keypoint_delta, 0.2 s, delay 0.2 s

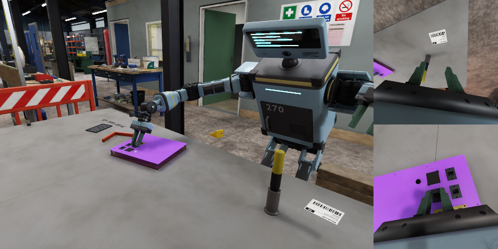R -268 476 1084, -30 81 -51, -86 0 50, 22. L 532 229 648, -41 91 -10, 23 0 -97, 49. Base. Camera 523, 0 32 95, 100 0 0

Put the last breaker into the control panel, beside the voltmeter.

R499501500481500511519500489 L500500500 B500500500
